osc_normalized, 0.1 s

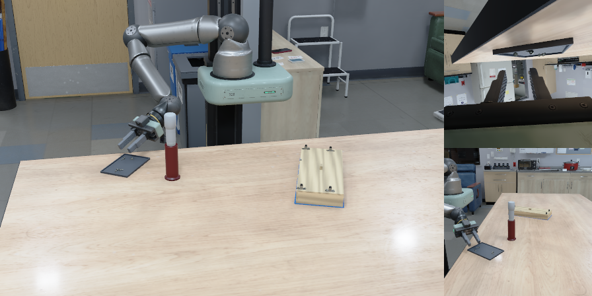R 298 -404 43, 59 -71 -38, 77 64 1, 36. Base. Camera 2040 -420 771, -90 17 -39, 19 98 0

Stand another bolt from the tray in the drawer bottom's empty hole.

[-0.001, -0.001, -0.004, 0.000, 0.000, 0.000, 0.35, 0.000, 0.000, 0.000]
